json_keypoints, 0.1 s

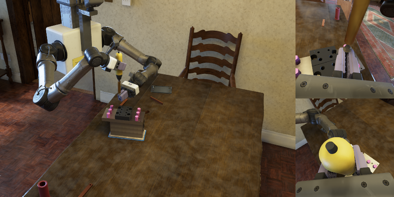R 526 -129 405, 16 87 -47, 98 -18 0, 35. L 523 -124 213, 8 -97 -23, -100 -9 0, 5. Base. Camera 1512 -1136 1046, -54 67 -51, 77 64 4
{"right": {"points": [507.1, -233.5, 462.1, 498.6, -124.5, 405.4, 552.9, -134.2, 405.5]}, "left": {"points": [513.0, -8.1, 241.3, 510.7, -125.4, 213.3, 535.2, -123.3, 213.2]}, "base": [0.0, 0.0, 0.000]}

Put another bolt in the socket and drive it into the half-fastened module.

{"right": {"points": [507.3, -233.8, 463.1, 506.4, -126.2, 406.4, 545.5, -133.1, 406.4]}, "left": {"points": [513.6, -11.6, 248.0, 513.6, -128.7, 219.6, 533.6, -126.9, 219.6]}}
